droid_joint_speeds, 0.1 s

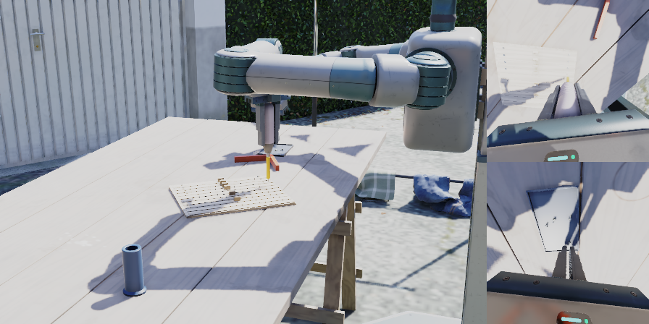R joints 79 48 -87 88 71 -98 140, 645 -420 30, -5 -30 -95, 98 -18 0, 7. L joints 94 23 -89 112 -86 90 51, 518 36 150, 0 0 -100, -62 -78 0, 35. Torso joints 619. Base. Camera -41 1696 618, 34 -89 -29, -94 -35 -2

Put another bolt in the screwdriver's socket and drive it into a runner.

[-0.02, -0.01, 0.00, -0.01, -0.01, 0.02, 0.00, 0.93, -0.02, -0.02, -0.02, -0.06, -0.03, -0.01, -0.04, 1.00, 0.000, 0.000, 0.000, 0.00]
